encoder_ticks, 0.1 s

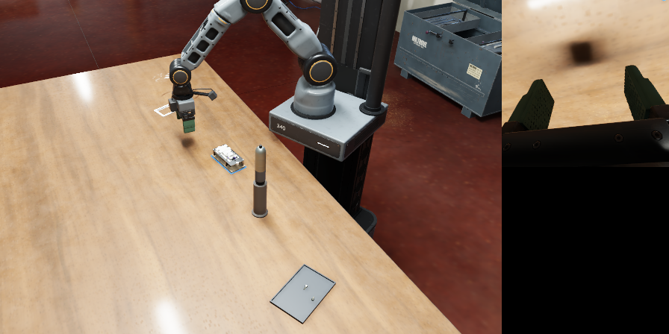R joints 44 35 106 0 39 -14, 383 -310 89, -1 -1 -100, 49 87 -1, 84. Torso joints 474. Base. Camera 1279 721 934, -61 -50 -61, -63 77 0
2546,2442,3256,2045,2490,1890,84,474,0,0,2048

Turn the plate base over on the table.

2590,2473,3199,2055,2515,2100,84,474,0,0,2048
